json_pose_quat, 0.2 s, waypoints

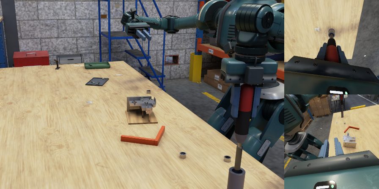R 397 -239 1055, -16 93 -33, 99 17 1, 19. L 461 602 1004, 0 0 -100, -96 29 0, 31. Base. Camera 911 1180 1267, -31 -90 -31, -95 33 1
{"right": {"position": [0.397, -0.239, 1.055], "rotation": [0.440, -0.523, -0.625, -0.377], "gripper": 0.019}, "left": {"position": [0.461, 0.602, 1.004], "rotation": [0.001, -0.596, 0.803, 0.001], "gripper": 0.031}, "base": [0.000, 0.000, 0.000]}

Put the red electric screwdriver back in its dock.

{"right": {"position": [0.397, -0.240, 1.055], "rotation": [0.443, -0.521, -0.624, -0.379]}, "left": {"position": [0.462, 0.603, 0.959], "rotation": [0.001, -0.597, 0.803, 0.000], "gripper": 0.001}}
